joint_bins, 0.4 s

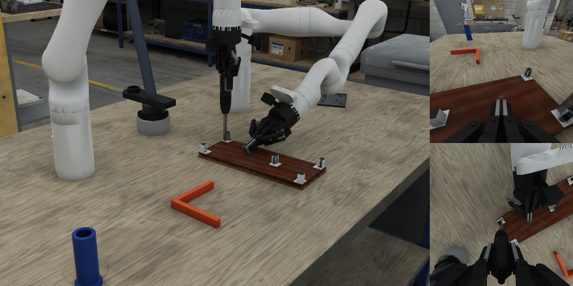R joints 47 24 -24 102 11 56 -14, 240 44 191, 0 0 -100, 88 -48 0, 28. L joints -36 88 -62 121 29 16 82, 340 32 36, -23 -86 -46, -97 26 0, 2. Camera 1074 -1027 571, -58 72 -38, 77 63 1

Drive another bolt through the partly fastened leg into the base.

128 128 128 128 128 128 128 0 128 128 128 128 128 128 128 0
